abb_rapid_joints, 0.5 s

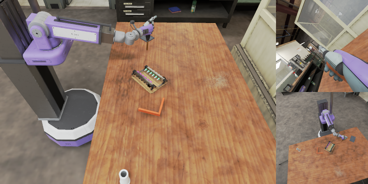R joints -2 79 58 104 -47 -18, 710 207 1022, 10 99 2, 99 -10 4, 0, tips 66 95 79, 21 36 75, 5 35 74, -11 33 73, -28 39 75. Torso joints 598. Base. Camera 653 -1021 1655, -1 66 -75, 100 2 0
MoveAbsJ [-1.8,79.4,58.3,104.0,-47.3,-18.2], vmax, fine, tool0;
g_MoveTo 0.0;
Set_thumb [65.8,94.8,79.5];
Set_index [21.5,36.3,74.5];
Set_middle [4.8,34.8,73.6];
Set_ring [-10.9,33.1,72.8];
Set_little [-27.6,38.8,74.6];
Set_torso [598.1];
Set_base [0.0,0.0,0.0];

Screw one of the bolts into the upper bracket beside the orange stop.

MoveAbsJ [-11.9,79.1,101.7,103.0,-49.3,-17.3], vmax, fine, tool0;
Set_thumb [64.7,96.1,80.1];
Set_index [21.8,36.6,69.4];
Set_middle [4.9,35.1,67.9];
Set_ring [-10.9,33.1,68.3];
Set_little [-27.6,37.8,71.6];
Set_base [0.0,0.2,0.0];
